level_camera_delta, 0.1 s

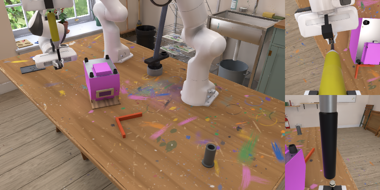R -399 517 1077, 51 16 -85, -86 0 -52, 2. L -394 285 1072, 1 100 -1, 93 -1 37, 34. Camera 735, 0 54 84, 100 0 0

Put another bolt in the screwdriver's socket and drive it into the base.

R500493501500500500498 L500499500500500500466
